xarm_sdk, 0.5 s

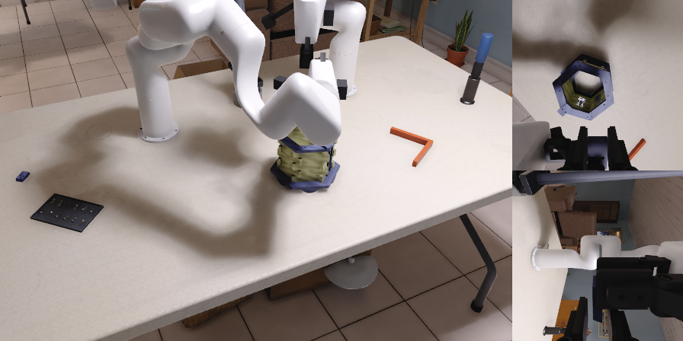R 427 7 1069, -86 50 0, -1 0 100, 20. L 393 -15 1093, 0 1 -100, -86 50 0, 19. Camera 1307 -566 1572, -72 33 -62, 42 91 0
right.set_servo_cartesian([427.3, 7.3, 1069.3, 90.2, 0.5, -120.1])
right.set_gripper_position(189)
left.set_servo_cartesian([393.4, -15.0, 1093.0, 179.8, 0.4, -120.3])
left.set_gripper_position(184)

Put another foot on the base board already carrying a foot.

right.set_servo_cartesian([461.9, -12.9, 1069.4, 90.2, 0.5, -120.2])
left.set_servo_cartesian([393.4, -15.0, 1093.1, 179.8, 0.4, -120.3])
left.set_gripper_position(91)
